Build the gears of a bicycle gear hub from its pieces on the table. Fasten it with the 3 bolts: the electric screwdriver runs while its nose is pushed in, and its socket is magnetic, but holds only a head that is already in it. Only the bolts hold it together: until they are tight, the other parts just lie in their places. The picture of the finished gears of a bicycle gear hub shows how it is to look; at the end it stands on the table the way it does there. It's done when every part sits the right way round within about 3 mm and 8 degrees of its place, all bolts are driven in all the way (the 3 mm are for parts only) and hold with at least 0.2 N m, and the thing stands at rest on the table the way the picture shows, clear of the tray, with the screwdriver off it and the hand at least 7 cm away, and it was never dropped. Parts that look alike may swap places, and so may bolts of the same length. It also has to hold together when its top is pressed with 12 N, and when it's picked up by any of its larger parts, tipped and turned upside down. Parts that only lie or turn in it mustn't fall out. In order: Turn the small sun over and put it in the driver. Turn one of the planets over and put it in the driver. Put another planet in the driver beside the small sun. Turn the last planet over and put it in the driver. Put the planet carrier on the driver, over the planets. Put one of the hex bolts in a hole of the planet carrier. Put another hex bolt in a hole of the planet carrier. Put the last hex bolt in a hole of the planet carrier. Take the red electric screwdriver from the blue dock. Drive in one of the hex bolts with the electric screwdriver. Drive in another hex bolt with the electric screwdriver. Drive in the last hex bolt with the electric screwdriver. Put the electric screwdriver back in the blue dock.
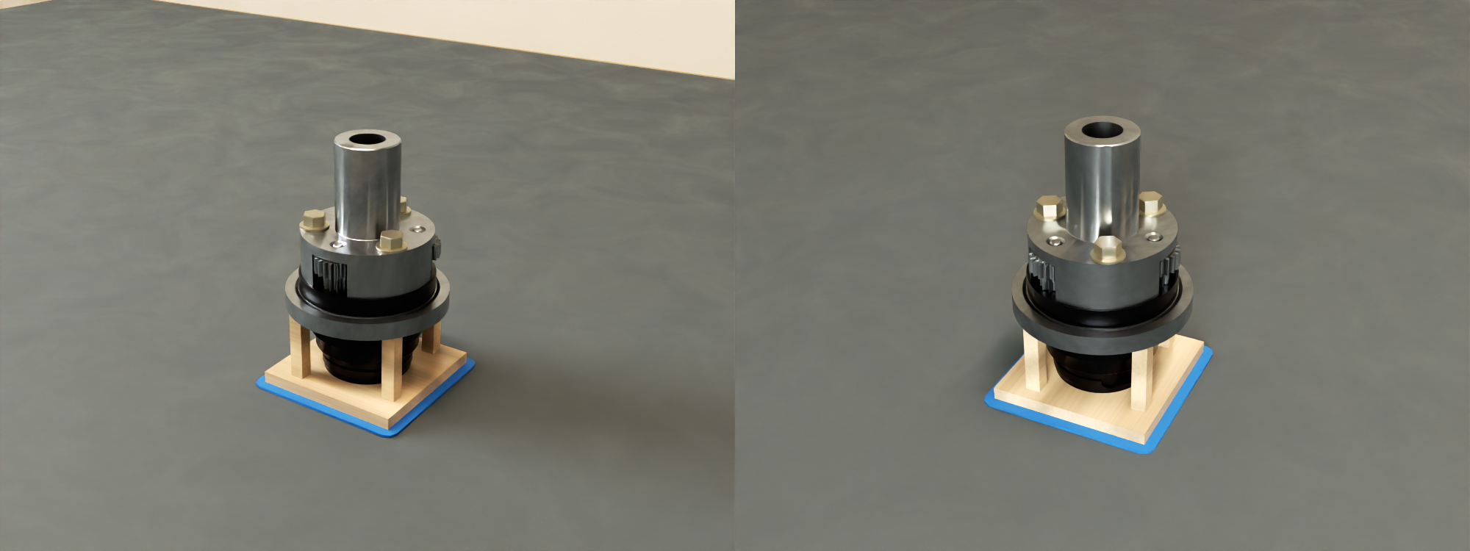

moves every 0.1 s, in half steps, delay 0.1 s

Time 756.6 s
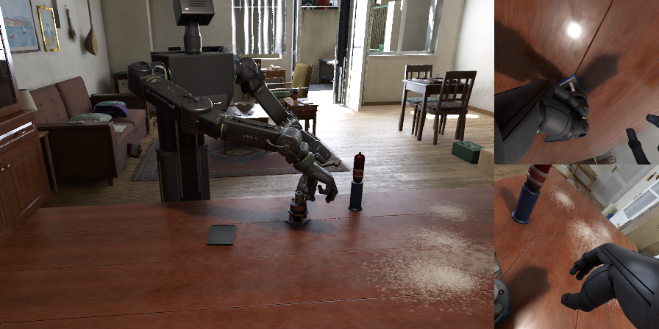C520 R553617501501600500600499491030t512518605i520560606m505561606r492534555l482533550e461558524 L547625526463494407513401502006t513471605i520450606m505454604r492465552l482467548e542596639

Lm500495502
Li500501500m500494502
Li500501500
Lm501493502
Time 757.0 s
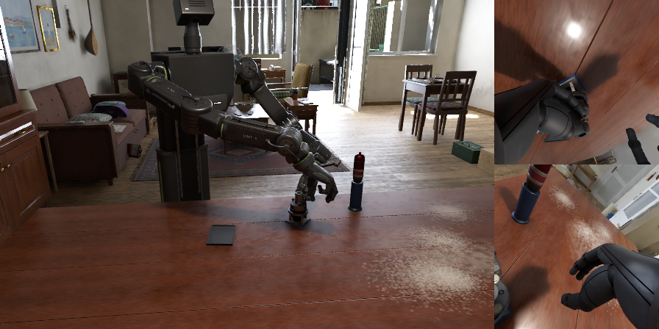C520 R553617501501600500600499491030t512518605i520560606m505561606r492534555l482533550e461558524 L547625526463494407513401502007t513471605i520450606m505453604r492465552l482467548e542596639

hold
L499498504
L501498506m500492503
L501498508
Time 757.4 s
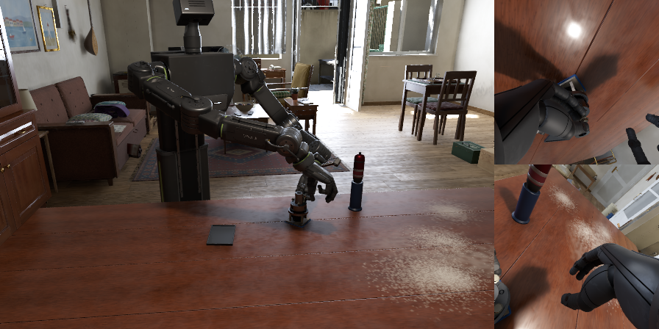C520 R553617501501600500600499491030t512518605i520560606m505561606r492534555l482533550e461558524 L547625527463494407513401501008t513471605i520450606m506451605r492465552l482467548e542596639

L501498508m500494502
L502498512m500498501
L505496515
L506492521m500504499r500500501l500500501
